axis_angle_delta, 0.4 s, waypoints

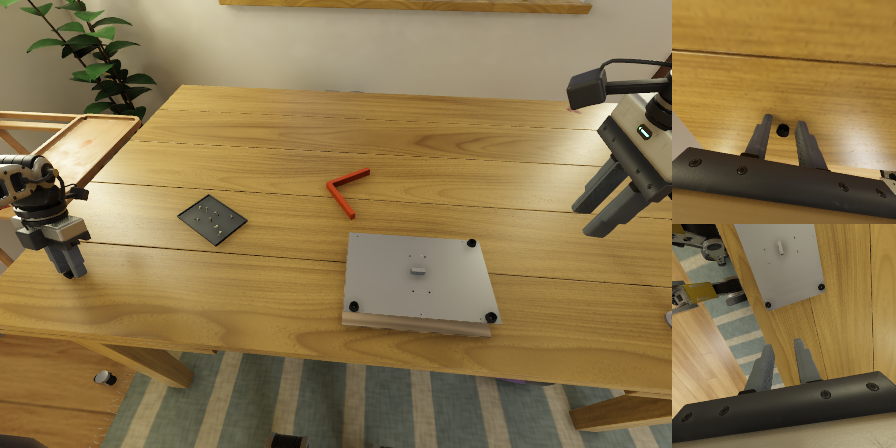R 370 -270 282, 0 0 -100, 100 -8 0, 27. L 379 585 15, -34 6 -94, -16 -99 0, 32. Base. Head 5 50. Camera 117 7 534, 64 6 -77, 10 -100 0

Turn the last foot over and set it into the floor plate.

right position: 0.0 0.0 0.0
left position: 0.0 0.0 0.0; rotation: 0.16 -0.96 -0.21 0.3; gripper: 0.0
base: 0.0 0.0 0.0
